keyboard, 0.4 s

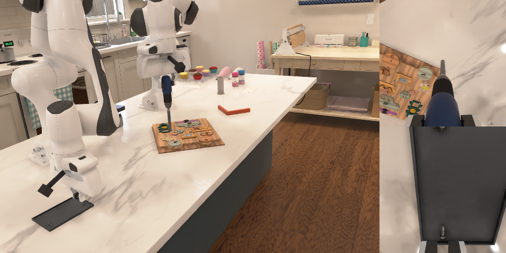R -363 525 870, 0 100 0, -79 0 61, 11. L -98 268 1164, 0 100 -1, -81 -1 -59, 34. Camera 567, -2 35 94, 100 6 0

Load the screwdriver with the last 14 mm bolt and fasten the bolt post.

R> f19 L> x10
